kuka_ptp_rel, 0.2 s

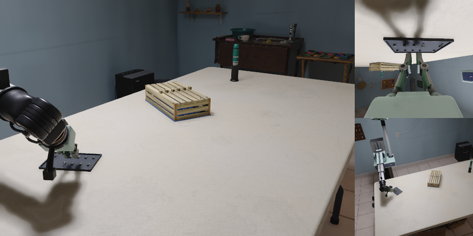R joints 1 82 141 141 37 -108 -123, 692 121 43, -41 58 -70, -82 -58 0, 11. Torso joints 580. Base. Camera 1403 -390 449, -53 77 -35, 82 57 -1

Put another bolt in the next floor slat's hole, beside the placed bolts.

PTP_REL {A1 0.02, A2 -0.41, A3 0.2, A4 0.2, A5 -0.09, A6 0.31, A7 -0.28}
